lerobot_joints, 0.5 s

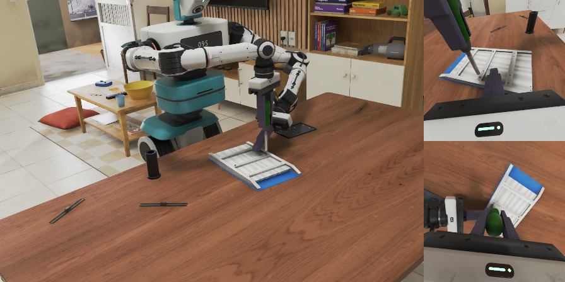R joints 96 12 -92 79 -84 91 -125, 489 -18 147, 0 0 -100, 21 -98 0, 35. L joints 52 45 -81 104 102 -24 132, 444 -22 38, 18 -86 -47, -98 -20 0, 0. Torso joints 303. Base. Camera 1553 -1097 722, -73 57 -39, 64 77 -7
{"right_j1.pos": 96.3, "right_j2.pos": 12.0, "right_j3.pos": -91.9, "right_j4.pos": 79.2, "right_j5.pos": -83.5, "right_j6.pos": 90.7, "right_j7.pos": -125.1, "right_grip.pos": 27, "left_j1.pos": 52.2, "left_j2.pos": 44.9, "left_j3.pos": -81.1, "left_j4.pos": 104.2, "left_j5.pos": 101.9, "left_j6.pos": -24.1, "left_j7.pos": 131.8, "left_grip.pos": 0, "t1.pos": 302.9, "forward.pos": 0.0, "left.pos": 0.0, "turn_left.pos": 0.0}

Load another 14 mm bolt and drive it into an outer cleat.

{"right_j1.pos": 99.3, "right_j2.pos": 11.7, "right_j3.pos": -89.8, "right_j4.pos": 79.6, "right_j5.pos": -81.1, "right_j6.pos": 93.8, "right_j7.pos": -124.0, "right_grip.pos": 0, "left_j1.pos": 57.5, "left_j2.pos": 48.9, "left_j3.pos": -83.7, "left_j4.pos": 109.6, "left_j5.pos": 92.8, "left_j6.pos": -25.7, "left_j7.pos": 136.8, "left_grip.pos": 0, "t1.pos": 303.0, "forward.pos": -0.1, "left.pos": 0.0, "turn_left.pos": 0.0}
